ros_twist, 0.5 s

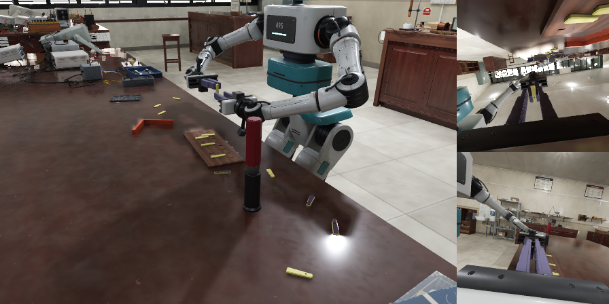R 421 -11 168, 0 100 7, 100 0 0, 10. L 420 34 139, 0 -100 0, 100 0 0, 27. Base. Camera 977 1234 489, -40 -82 -40, -90 44 0

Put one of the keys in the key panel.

right_twist: {linear: {x: 0.000, y: 0.000, z: 0.000}, angular: {x: 0.00, y: 0.00, z: 0.00}}
right_gripper: {position: 0.000}
left_twist: {linear: {x: 0.000, y: -0.033, z: 0.001}, angular: {x: 0.00, y: 0.00, z: 0.02}}
left_gripper: {position: 0.027}
cmd_vel: {linear: {x: 0.000, y: 0.000}, angular: {z: 0.000}}
